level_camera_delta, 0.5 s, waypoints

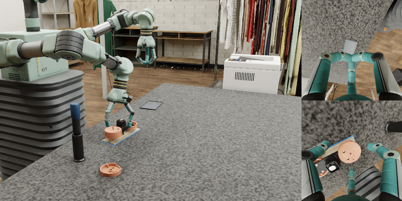R -158 474 1204, -15 95 -26, -98 -18 -8, 103, tips 0 -66 145, 45 25 147, -53 30 146. L -24 286 1572, 0 100 0, -91 0 -42, 0, tips 0 5 131, 5 -3 131, -5 -3 131. Base. Camera 555, 0 30 96, 100 0 0

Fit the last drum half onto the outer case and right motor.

R493489499529514482490t500511501i502501500m505497500 L499499500500500500500t500499498i496503498m503502498 B500500500
